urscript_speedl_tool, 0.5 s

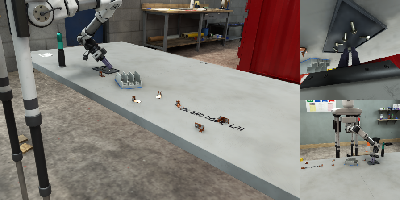R -225 426 1544, 67 75 2, -2 0 100, 11. Base. Camera 1210, 2 38 92, 100 -4 0

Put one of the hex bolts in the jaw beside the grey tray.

speedl(in_tool([-0.040, -0.049, -0.055, 0.01, 0.49, 0.01]), a=5)
rq_move(255)
set_base([0.000, 0.000, 0.000])
